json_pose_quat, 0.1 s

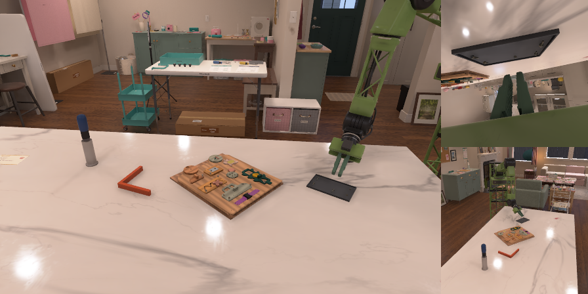R 999 172 50, 70 46 -54, -58 81 -6, 10. Base. Camera 1682 812 593, -32 -83 -45, -93 36 0
{"arm": {"position": [0.999, 0.172, 0.050], "rotation": [0.464, -0.281, 0.831, 0.123], "gripper": 0.010}, "base": [0.000, 0.000, 0.000]}

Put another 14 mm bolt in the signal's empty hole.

{"arm": {"position": [0.987, 0.175, 0.040], "rotation": [0.466, -0.219, 0.850, 0.111]}}
